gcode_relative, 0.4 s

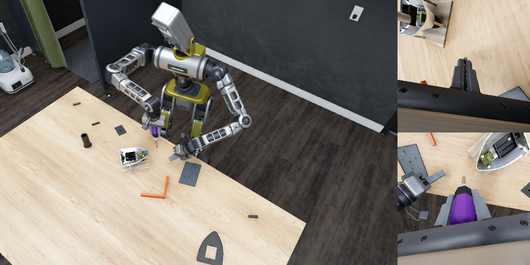R 452 19 1006, -1 1 -100, 18 -98 -1, 32. L 450 105 816, 23 -65 -72, -48 57 -67, 2. Base. Camera 1345 524 2222, -62 -19 -76, -35 94 5

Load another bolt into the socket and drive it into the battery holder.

T1 G91 G1 X0.0 Y0.0 Z0.0 A0.0 B0.0 C0.0 S21.8
T2 G91 G1 X-0.7 Y-31.9 Z7.3 A-18.6 B20.4 C15.8 S2.9
